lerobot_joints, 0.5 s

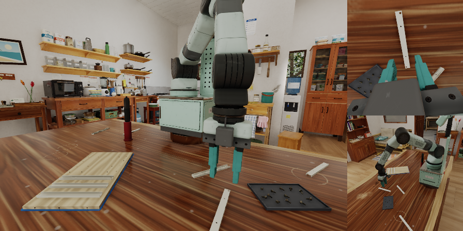R joints -51 56 -15 91 22 35 17, 402 317 85, 0 0 -100, 13 -99 0, 38. Camera 739 405 270, -82 -55 -16, -56 83 1
{"j1.pos": -51.3, "j2.pos": 56.4, "j3.pos": -15.4, "j4.pos": 91.5, "j5.pos": 22.3, "j6.pos": 35.3, "j7.pos": 16.7, "grip.pos": 41}

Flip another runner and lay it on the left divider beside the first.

{"j1.pos": -51.9, "j2.pos": 56.4, "j3.pos": -14.8, "j4.pos": 93.2, "j5.pos": 22.7, "j6.pos": 33.4, "j7.pos": 16.8, "grip.pos": 38}
